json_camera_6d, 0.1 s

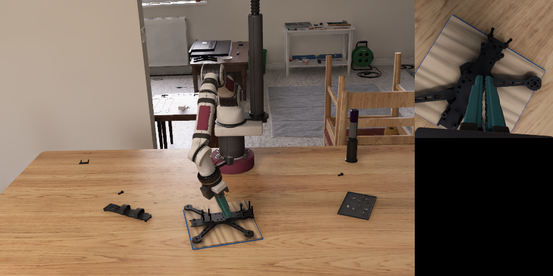R 61 233 1480, 34 77 53, 58 28 -77, 4. Camera 830, -6 -92 -38
{"arm": {"position": [0.061, 0.233, 1.480], "rotation": [0.741, -0.569, 0.355, 0.579, 0.276, -0.767], "gripper": 0.004}}

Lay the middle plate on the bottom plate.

{"arm": {"position": [0.061, 0.234, 1.481], "rotation": [0.742, -0.569, 0.355, 0.579, 0.276, -0.767], "gripper": 0.000}}
